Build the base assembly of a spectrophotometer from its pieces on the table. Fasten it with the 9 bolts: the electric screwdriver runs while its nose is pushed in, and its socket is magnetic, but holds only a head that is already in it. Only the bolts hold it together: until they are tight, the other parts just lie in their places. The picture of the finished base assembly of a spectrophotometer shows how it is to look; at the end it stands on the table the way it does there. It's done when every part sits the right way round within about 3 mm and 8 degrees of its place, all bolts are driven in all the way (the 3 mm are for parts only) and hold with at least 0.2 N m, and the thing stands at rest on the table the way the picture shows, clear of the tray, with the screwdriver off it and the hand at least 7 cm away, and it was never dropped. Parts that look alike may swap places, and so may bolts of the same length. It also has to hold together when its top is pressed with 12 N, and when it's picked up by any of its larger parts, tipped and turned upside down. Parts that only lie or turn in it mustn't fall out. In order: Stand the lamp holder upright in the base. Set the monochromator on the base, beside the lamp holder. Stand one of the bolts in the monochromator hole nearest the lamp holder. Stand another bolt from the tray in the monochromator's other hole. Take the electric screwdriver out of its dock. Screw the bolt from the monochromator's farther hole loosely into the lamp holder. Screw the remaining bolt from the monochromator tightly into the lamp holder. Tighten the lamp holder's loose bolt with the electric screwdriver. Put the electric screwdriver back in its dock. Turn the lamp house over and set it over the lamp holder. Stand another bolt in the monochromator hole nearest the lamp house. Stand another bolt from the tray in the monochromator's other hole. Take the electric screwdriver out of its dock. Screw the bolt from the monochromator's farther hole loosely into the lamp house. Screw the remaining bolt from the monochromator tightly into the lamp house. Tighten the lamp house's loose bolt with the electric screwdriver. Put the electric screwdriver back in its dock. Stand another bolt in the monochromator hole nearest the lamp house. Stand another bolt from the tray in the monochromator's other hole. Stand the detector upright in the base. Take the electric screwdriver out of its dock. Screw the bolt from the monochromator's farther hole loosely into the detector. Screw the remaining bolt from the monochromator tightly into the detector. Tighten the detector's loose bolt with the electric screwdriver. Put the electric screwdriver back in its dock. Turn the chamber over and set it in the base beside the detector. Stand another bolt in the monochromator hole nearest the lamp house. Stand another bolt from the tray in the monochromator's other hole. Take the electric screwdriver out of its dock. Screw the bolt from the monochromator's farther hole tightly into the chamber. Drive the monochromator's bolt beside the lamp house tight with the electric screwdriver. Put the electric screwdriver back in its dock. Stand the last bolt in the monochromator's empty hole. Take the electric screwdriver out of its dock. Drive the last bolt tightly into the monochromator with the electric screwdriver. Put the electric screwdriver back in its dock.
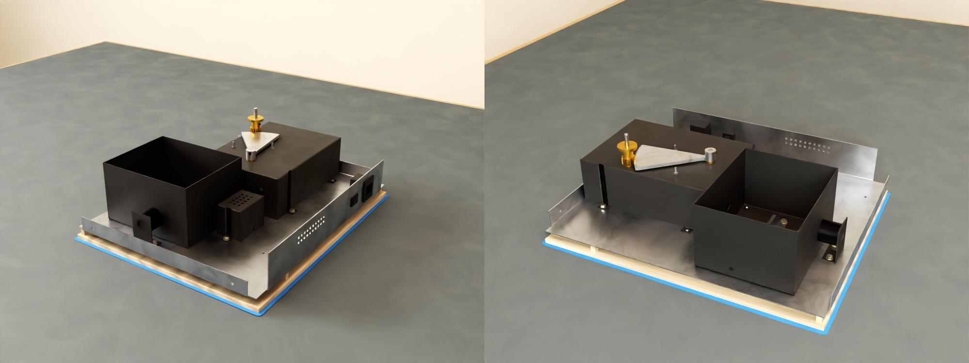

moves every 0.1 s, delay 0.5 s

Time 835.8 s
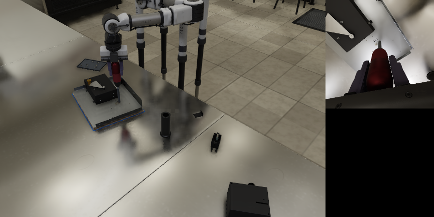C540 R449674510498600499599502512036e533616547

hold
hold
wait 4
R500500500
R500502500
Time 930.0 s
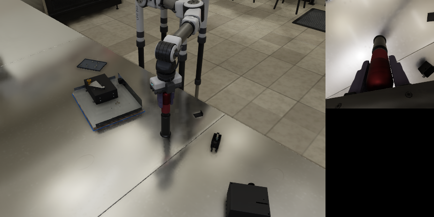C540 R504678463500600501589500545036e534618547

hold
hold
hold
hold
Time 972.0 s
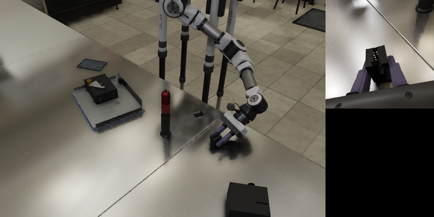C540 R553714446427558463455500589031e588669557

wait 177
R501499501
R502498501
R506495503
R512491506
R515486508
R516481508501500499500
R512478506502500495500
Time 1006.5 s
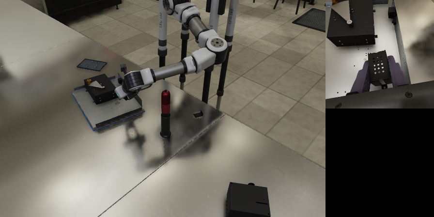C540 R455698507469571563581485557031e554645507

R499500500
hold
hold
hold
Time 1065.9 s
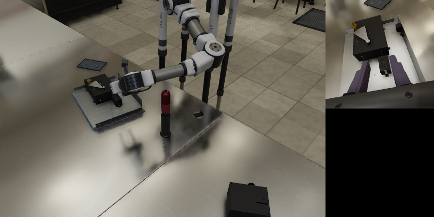C540 R450685502459560569586501551038e553646507

R500485500
R500493500
hold
hold
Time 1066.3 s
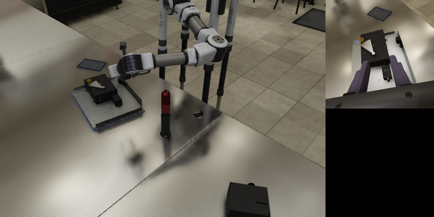C540 R450664503459560569586500551038e554638505

hold
hold
hold
hold
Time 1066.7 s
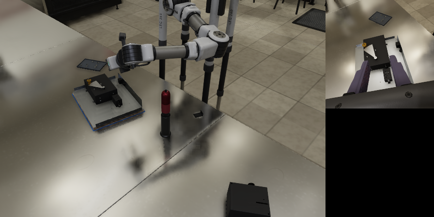C540 R450657503459560569586500551038e554634504

hold
B500502500
B499506500
B497512500
B496519500
B495526500
B494531500
B494535500
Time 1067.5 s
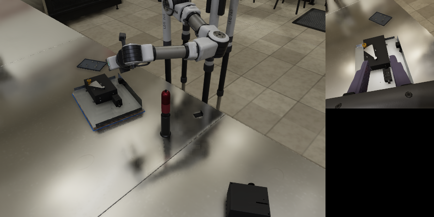C540 R450657503459559569586500551038e554634504

B493538500
B492539500
B492540500
B493539499
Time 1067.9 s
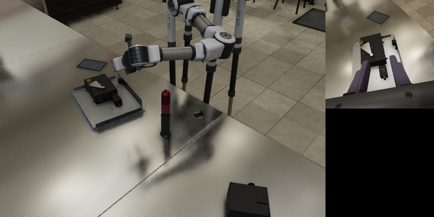C540 R458657500459560569586500551038e561634501

B493538499
B493535500
B494531500
B495526500
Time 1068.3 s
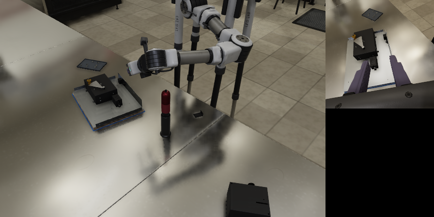C540 R473657493459559569586500551038e577634495

B496521500
R499500500 B497515500
B499508500
hold
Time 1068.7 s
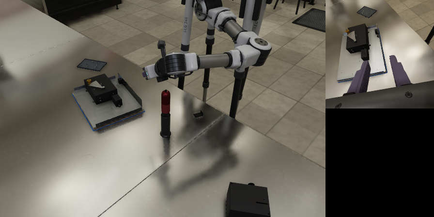C540 R487657488459559569586500551038e592634489

hold
hold
hold
hold
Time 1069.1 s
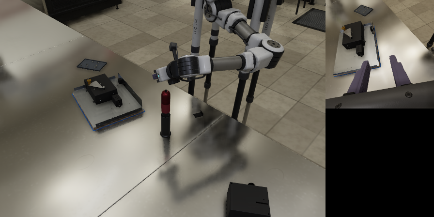C540 R497657484459559569586500551038e601634485

hold
hold
hold
hold
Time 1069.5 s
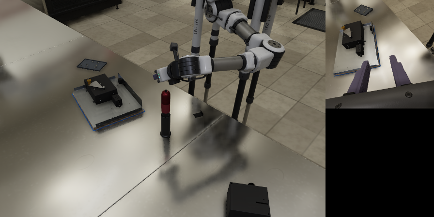C540 R498657483459559569586500551038e601634484

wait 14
R498501503499499499500
R494503508497497497494
R488506517494493494500
R481510525491490492500
R477512531489487490500
R474512535489485489500
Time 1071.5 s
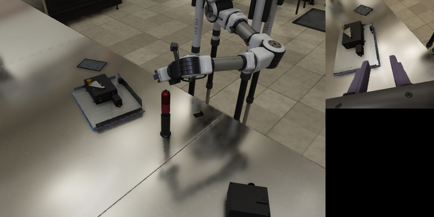C540 R498657483459560569586500551038e602634484

R473512537490484490500
R472513537491484491500
R472513537491484492500
R472513536492484493500
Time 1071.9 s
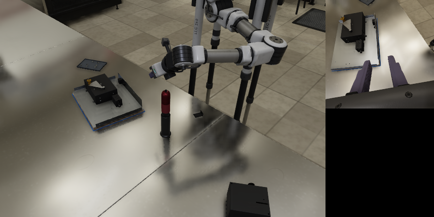C540 R491661492458571557579498561032e602630484

R473513536494483494500
R473513535495483495500
R474513535495484496500e443474501
R474513535496485498500e443495500
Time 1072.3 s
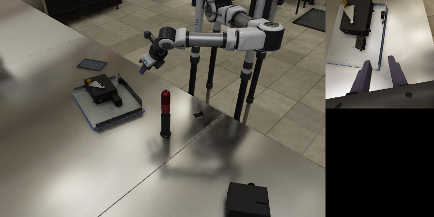C540 R479666508459584536562497578032e595615481

R475514534497485499500e443505501
R476516534497484499500
R476516534497484500500
R475514534498485501500
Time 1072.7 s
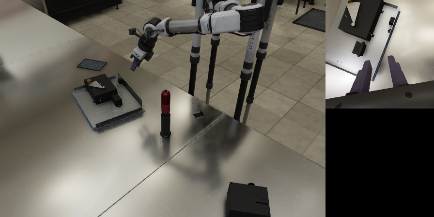C540 R469672521461590520544499590032e574597479

R475515534498485502500
R474516534498485503500
R474516534498485505500
R476515533497485506500
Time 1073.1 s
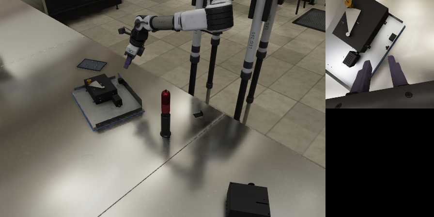C540 R456679538461592505519504598032e548596480

R477515532497485506500
R477514532497486507500
R477516533497486508500e457514542
R475517534497486510500e458512549
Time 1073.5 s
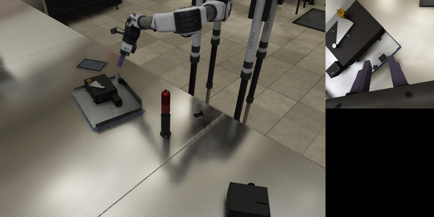C540 R445686553458590493497507600032e523602487

R474516533496486511500
R475515533495486512500
R475515532495487513500
R475516531494488514500
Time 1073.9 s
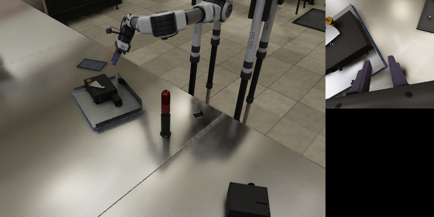C540 R434693567453585479474510596032e501612500

R474515531494488515500
R475515531493488516500
R476516530493490516500
R479516527494491515500
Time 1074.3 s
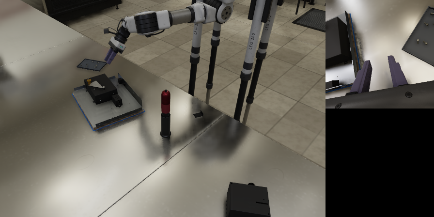C540 R424699580446577464455510589032e484619522

R485513520495493512500e502518549
R491509513496496508500
R495504507498499504500
Re500499506
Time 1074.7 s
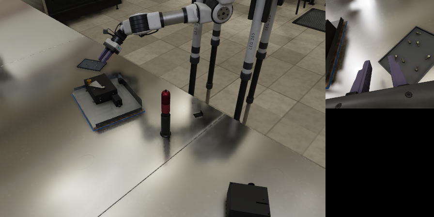C540 R411707595439557445436505576032e476631548

R499500500
hold
hold
hold
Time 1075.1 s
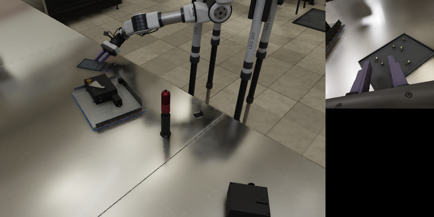C540 R406711602437544436429500570032e475640569

hold
hold
hold
hold
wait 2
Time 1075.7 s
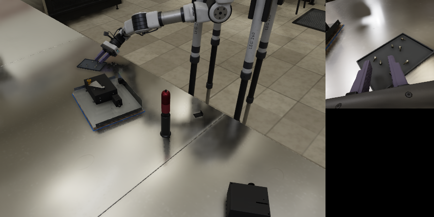C540 R405712603436543436429500570032e475640571

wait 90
R498500498
R497501497500499500480
R496502496
R496503496
R496504495
R497505496
R498504498
hold
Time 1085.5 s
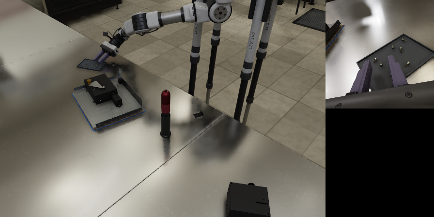C540 R404712602437543435428500570032e475640571

R499501500
hold
R500500500
hold
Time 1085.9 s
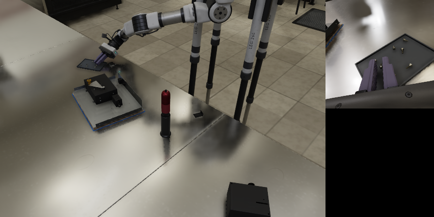C540 R403714600437543435428500570012e476641571

hold
hold
hold
hold
hold
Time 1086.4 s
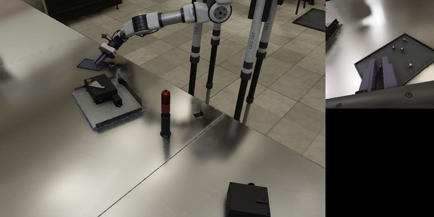C540 R403714600437543435428500570012e476641571

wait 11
R500502500
R500504500
R500505500
hold
hold
R500500500
hold
hold
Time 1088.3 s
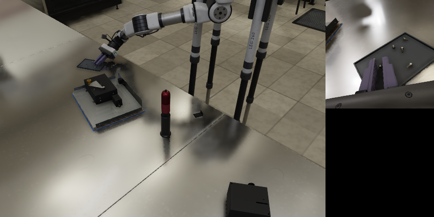C540 R403715600437543435428500570012e476642571

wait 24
R500499500
hold
hold
hold
hold
hold
hold
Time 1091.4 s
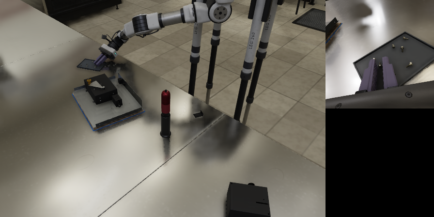C540 R403715600437543435428500570012e476642571

hold
hold
hold
hold
hold
hold
hold
hold
hold
hold
R500500499
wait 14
R500501500
R500503500
R500504500
R500500500
hold
hold
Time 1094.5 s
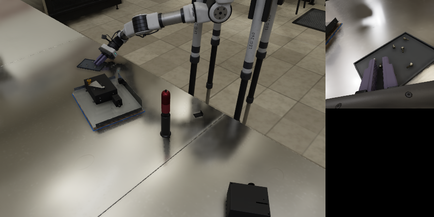C540 R403715600437543435428500570012e476642571

hold
hold
hold
hold
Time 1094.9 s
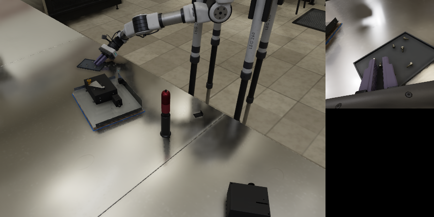C540 R402715600437543435428500570012e476642571

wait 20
R500500500500500500488
hold
hold
hold
hold
hold
hold
hold
hold
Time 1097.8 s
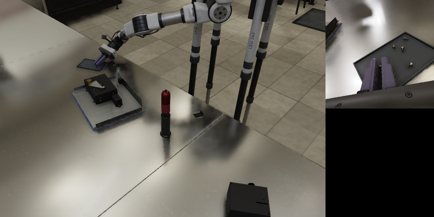C540 R402715600437543435428500570009e476642571

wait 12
R500497500
R500492500e500492500
R500489500
R500493500
hold
hold
hold
hold
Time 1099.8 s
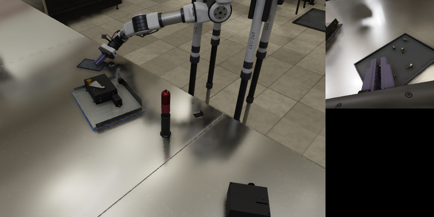C540 R402714600437543435428500570006e476641571

hold
hold
hold
hold
hold
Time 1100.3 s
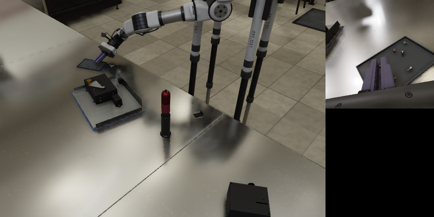C540 R402712600437543435428500570006e476639570

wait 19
R501498498500501497500
R503496496500503493500
R506493492500507486500
R509491487500510478500
R511490483500514473500
R512491481500517470500
R513492481500519470500
R514493480500521472500
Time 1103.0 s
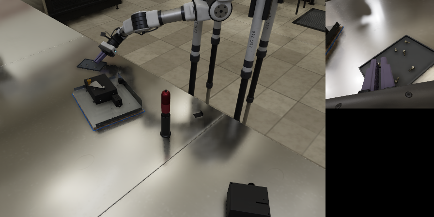C540 R403711599438546437430504571006e475637568

R514492480500523474500
R514492479500525475500
R515491479500527477500
R516491478500528480500
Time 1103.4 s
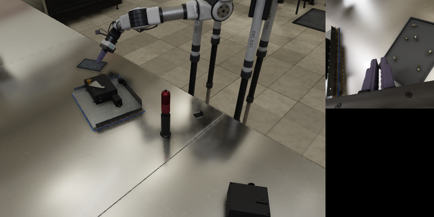C540 R408707591450571450456529585006e475626551

R516491477499529482500
R515490475498531483500
R515489475498532485500
R515489475497533487500
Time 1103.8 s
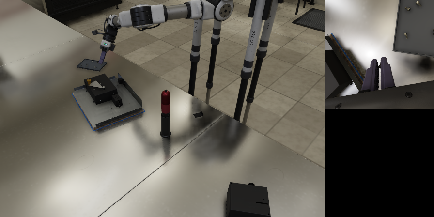C540 R415703583465587466503537593006e479617534

R514489475496534489500
R514490475496534491500
R514492474495534492500
R514495473494534493500
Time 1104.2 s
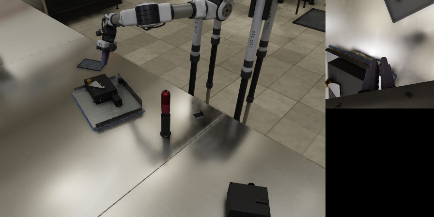C540 R422699573477595478552531579006e486610520

R514498472494534494500
R514500473494534494500
R513501472494534494500
R513501472494534495500
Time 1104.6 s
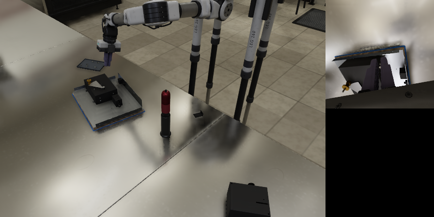C540 R428694562481597484588524541006e494604510

R514502472494534495500
R514502473494534494500
R513506475496533494500
R513513476497532494500
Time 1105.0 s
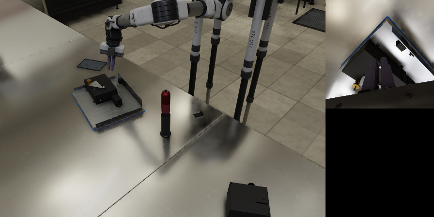C540 R434693551482597484598518496006e503600501

R512521480498527495500
R509527486498520497500
R505526492499511498500
R502520497500504499500
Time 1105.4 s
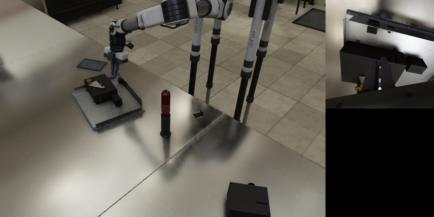C540 R441694538482597486581507441006e512597495

R500511500
hold
hold
R500500500
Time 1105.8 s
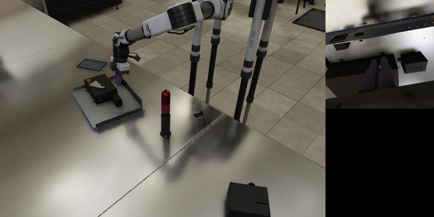C540 R445704530483598489555500416006e518600490

hold
hold
hold
R500500500500501500500
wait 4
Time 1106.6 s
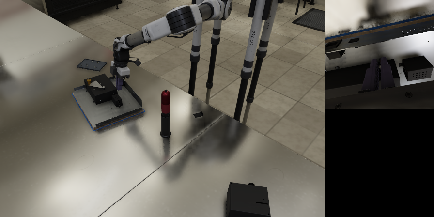C540 R445708530484598490554500416006e517603490

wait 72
R500501500
R499502499
R498504499
R498506498
R498507498
R498506498
R499505498
